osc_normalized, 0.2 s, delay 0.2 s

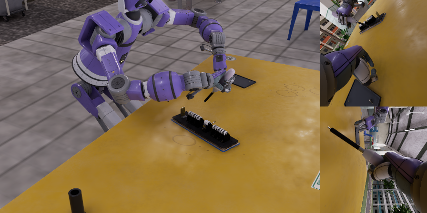R 679 -70 137, 75 40 -53, -30 91 28, 0, tips 35 64 102, 20 40 65, 6 39 65, -10 38 58. L 489 193 18, 17 1 -99, -46 89 -7, 1, tips 18 -35 106, 18 -59 108, 6 -43 73, -10 -40 66. Base. Camera 1275 -1522 905, -49 73 -48, 84 54 -3

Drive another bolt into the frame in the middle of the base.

[-0.035, -0.188, 0.162, -0.039, -0.281, 0.065, 1.00, 0.000, 0.000, 0.000, 0.000, 0.000, 0.000, 0.000, 0.000, 0.000, 0.000, 0.000, 0.000, 0.055, 0.251, 0.011, -0.039, 0.077, 0.384, 0.98, 0.000, 0.000, 0.000, 0.000, 0.000, 0.000, 0.000, 0.000, 0.000, 0.000, 0.000, 0.000, 0.000, 0.000, 0.000]
